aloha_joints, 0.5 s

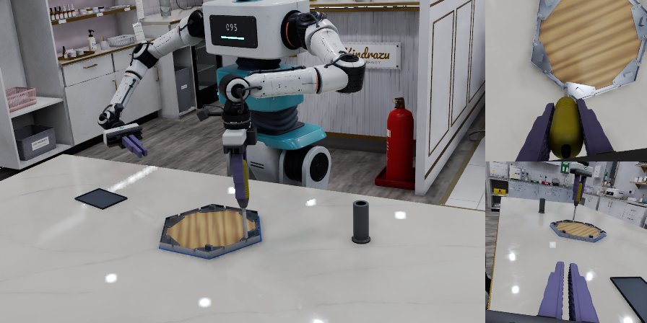R joints 18 70 -61 80 -13 66 -131, 361 -260 93, 17 96 -23, 98 -17 0, 8. L joints 66 55 -67 86 76 -92 152, 506 360 152, 0 0 -100, -82 -57 0, 34. Torso joints 409. Base. Camera 1464 1359 721, -66 -68 -34, -70 71 -7
[1.158, 0.957, -1.164, 1.499, 1.332, -1.610, 2.661, 0.26, 0.322, 1.217, -1.060, 1.388, -0.231, 1.158, -2.280, 0.06, 0.409, 0.000, 0.000, 0.000]

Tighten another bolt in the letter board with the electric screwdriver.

[1.140, 0.940, -1.150, 1.487, 1.316, -1.611, 2.870, 0.18, 0.322, 1.217, -1.060, 1.387, -0.231, 1.159, -2.281, 0.07, 0.409, 0.000, 0.000, 0.000]
